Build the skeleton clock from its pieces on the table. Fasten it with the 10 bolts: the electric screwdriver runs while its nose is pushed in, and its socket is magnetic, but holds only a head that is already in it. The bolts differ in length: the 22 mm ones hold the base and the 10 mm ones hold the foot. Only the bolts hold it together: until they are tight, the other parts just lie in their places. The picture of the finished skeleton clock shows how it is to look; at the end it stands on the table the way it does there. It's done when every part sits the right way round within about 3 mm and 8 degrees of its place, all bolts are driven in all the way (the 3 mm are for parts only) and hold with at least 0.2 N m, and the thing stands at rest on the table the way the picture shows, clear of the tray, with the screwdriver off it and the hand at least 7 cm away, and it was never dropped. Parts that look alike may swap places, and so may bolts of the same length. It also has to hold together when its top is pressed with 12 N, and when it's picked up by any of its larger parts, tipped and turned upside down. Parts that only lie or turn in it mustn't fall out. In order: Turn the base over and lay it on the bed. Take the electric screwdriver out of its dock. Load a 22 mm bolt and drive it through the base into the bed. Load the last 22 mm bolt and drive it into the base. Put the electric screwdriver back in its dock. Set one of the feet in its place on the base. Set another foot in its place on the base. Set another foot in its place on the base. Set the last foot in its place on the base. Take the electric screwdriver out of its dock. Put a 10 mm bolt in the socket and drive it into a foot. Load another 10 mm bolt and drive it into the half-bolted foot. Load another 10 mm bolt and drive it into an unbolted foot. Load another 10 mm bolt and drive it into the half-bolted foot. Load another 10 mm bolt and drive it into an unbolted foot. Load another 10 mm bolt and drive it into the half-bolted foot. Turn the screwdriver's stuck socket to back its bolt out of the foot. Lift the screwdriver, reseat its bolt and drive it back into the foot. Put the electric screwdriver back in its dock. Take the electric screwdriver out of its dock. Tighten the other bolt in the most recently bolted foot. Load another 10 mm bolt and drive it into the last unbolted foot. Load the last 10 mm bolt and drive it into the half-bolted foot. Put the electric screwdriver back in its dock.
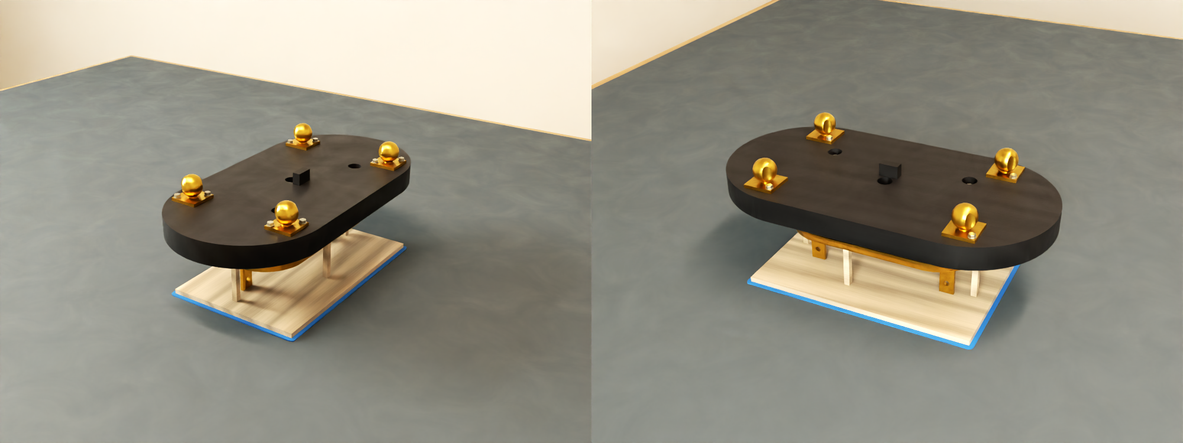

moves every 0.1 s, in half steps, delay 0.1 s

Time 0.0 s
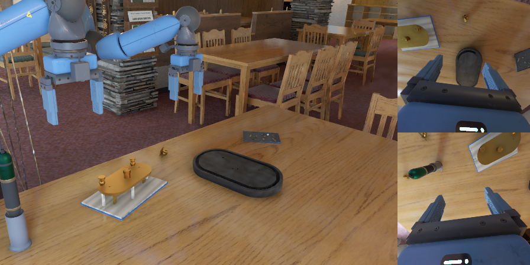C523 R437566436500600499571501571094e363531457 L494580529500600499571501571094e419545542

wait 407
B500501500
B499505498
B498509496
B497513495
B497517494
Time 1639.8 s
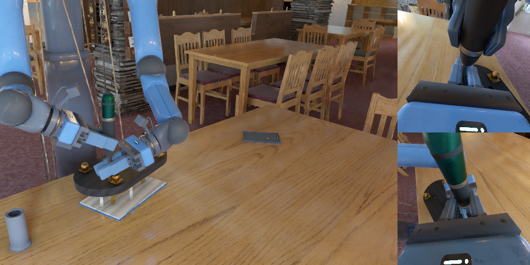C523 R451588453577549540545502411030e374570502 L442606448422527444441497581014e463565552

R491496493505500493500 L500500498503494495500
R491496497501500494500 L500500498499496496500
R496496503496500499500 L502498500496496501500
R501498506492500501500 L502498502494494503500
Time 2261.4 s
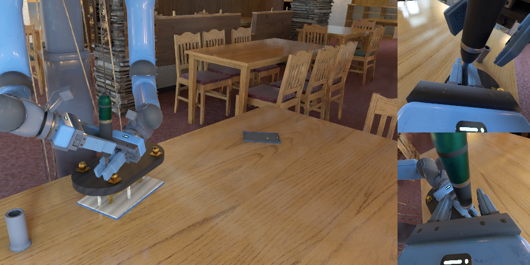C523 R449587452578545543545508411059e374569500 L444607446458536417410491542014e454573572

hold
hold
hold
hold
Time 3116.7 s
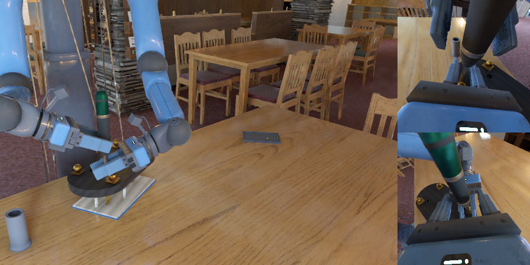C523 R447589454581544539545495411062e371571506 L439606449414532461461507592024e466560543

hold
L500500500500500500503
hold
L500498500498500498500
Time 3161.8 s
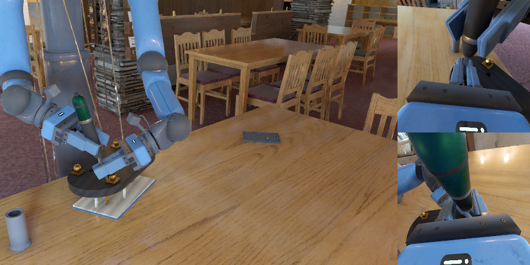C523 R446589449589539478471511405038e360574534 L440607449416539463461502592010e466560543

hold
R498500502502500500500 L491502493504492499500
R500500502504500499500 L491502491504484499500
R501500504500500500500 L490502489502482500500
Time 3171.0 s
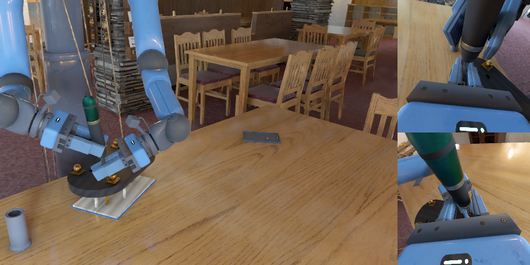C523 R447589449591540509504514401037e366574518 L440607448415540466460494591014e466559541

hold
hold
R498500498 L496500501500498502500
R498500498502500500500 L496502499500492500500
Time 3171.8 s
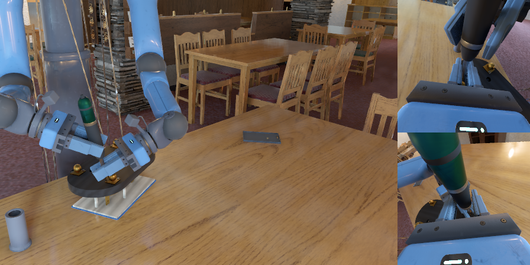C523 R447589449591539510504515401037e366574518 L440607448419541457451495587014e464562545

L499500496498484500500
R500498500500500500500 L499502496500484500500
R498500498504500499500 L499502496500484500500
R499500496506500499500 L501502494500482500500
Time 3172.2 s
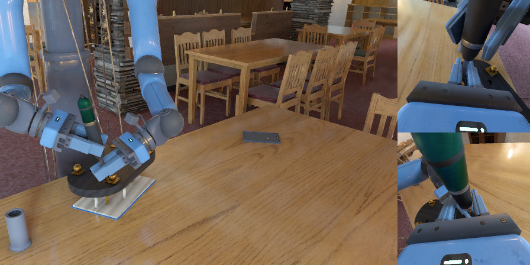C523 R447589449591540509504514401037e366574518 L440607447425541448441496581014e462565551

R501500496 L501502494500482500500
R500500498500500500500 L501502494500484500500
R500500502498500500500 L501502496500484498500
R501500504496500501500 L501502494500484498500
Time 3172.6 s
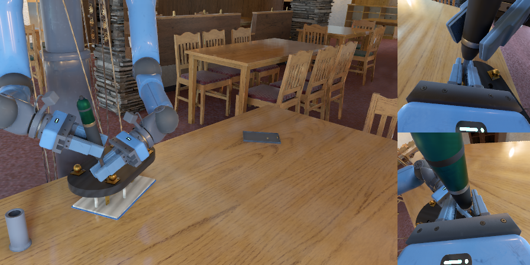C523 R447589448591539510504516401037e366574517 L441607447433542439432496573014e460568557

L501502494500484500500
R500500500500500500500 L503502493500484500500
R500500498502500500500 L503502491500484500500
R499500496504500499500 L503502491498482498500
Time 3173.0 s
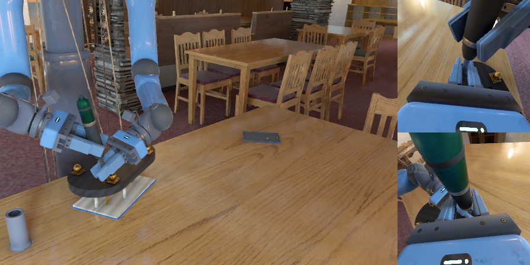C523 R447589449591539509504515401037e366574518 L441607446440542432424497565014e458570562

R499500496504500499500 L503500491498482498500
R500500498 L503500491500484500500
R500500502498500500500 L503500491500484500500
L503500491500482500500
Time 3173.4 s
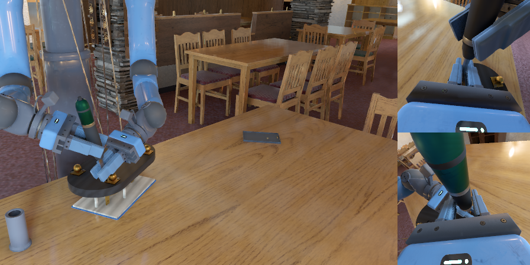C523 R447589448592539510503517402038e366573517 L442607446450543425416498555014e456571566

L505502491500482500500
L505502491498484498500
R500500500 L505502491498486498500
L505502491500490500500
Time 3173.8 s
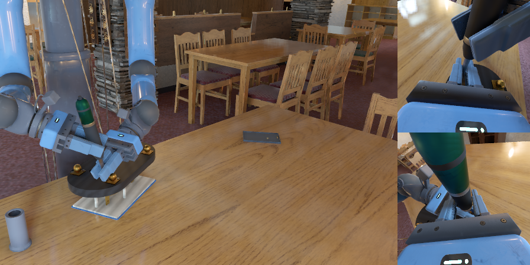C523 R447589448592539510504516401038e366574517 L442607446460543419411500545014e454572570

hold
hold
hold
hold
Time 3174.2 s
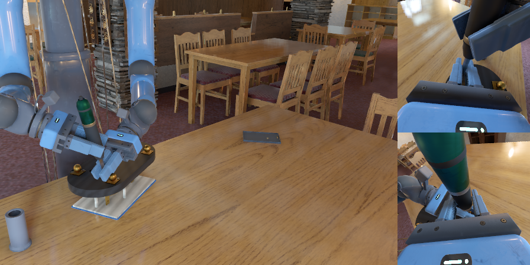C523 R447589448592539510503516401038e366574517 L443607446462543418409500542013e453572572

hold
hold
hold
hold
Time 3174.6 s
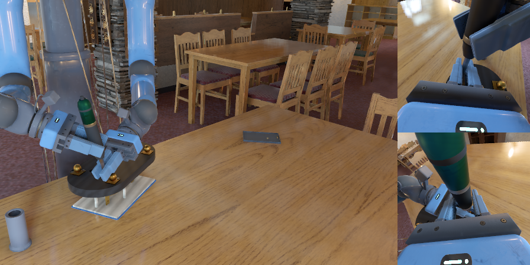C523 R447589448592539510503516401038e366574517 L443607446462543418409500542013e454572572

hold
hold
R500500500
L498502488
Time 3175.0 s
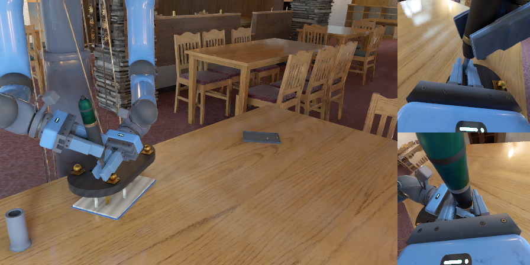C523 R447589448592539510503516401038e366574517 L443607446462543418409500542013e454572572

hold
hold
hold
hold
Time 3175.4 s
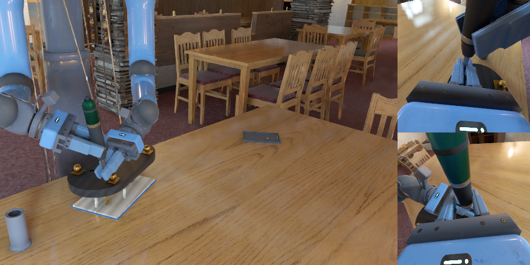C523 R447589448591539509503516401038e366574517 L444607446462542418409500542009e454573572

hold
hold
hold
hold
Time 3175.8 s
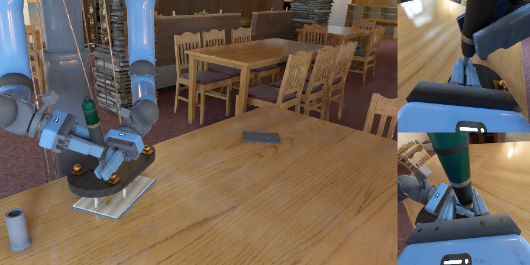C523 R447589448592539509503516401038e366574517 L444607446463542417409500541009e454573572

hold
hold
hold
hold
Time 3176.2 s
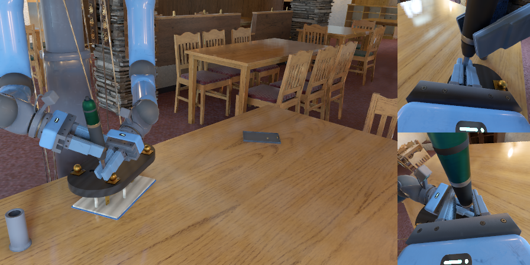C523 R447589448592539509503516401038e366574517 L444607446462542418409500542009e454572572

hold
hold
hold
hold
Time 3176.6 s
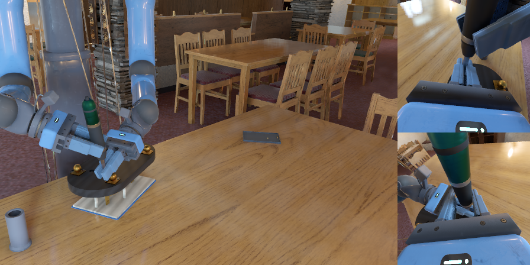C523 R447589448592539509503516401038e366574517 L444607446462542418409500542009e454572572

hold
hold
hold
hold
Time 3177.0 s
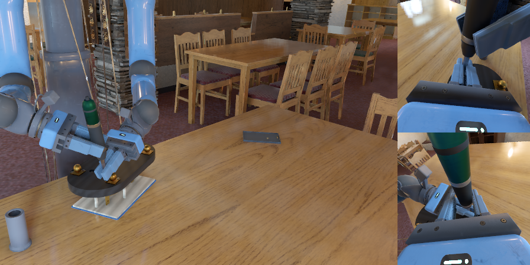C523 R447589448592539509503516401038e366574517 L444607446462542418409500542009e454572572

hold
hold
hold
hold
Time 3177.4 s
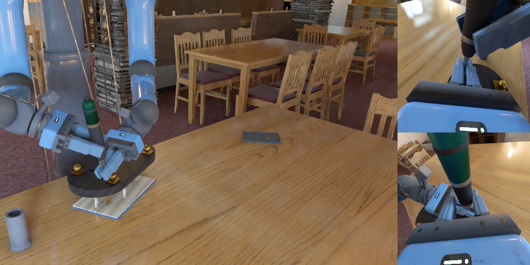C523 R447589448592539509503516401038e366574517 L444607446462542417409500541009e454572572

hold
R501500504500496500503 L490504487502502502516
R501500504498490500500
R501500506496482499504 L490504487502500500500
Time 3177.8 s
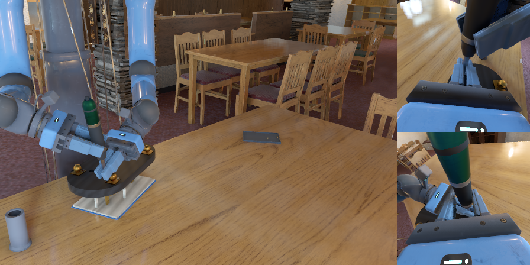C523 R447589448591539510504516401038e366573517 L444607446461542418409499542011e454572572

R501500506494476499500
R501498506492470499503 L500500500500502500500
R502498510492468499500 L499498504500516502500
R502498512492470499504 L495498505501528504500
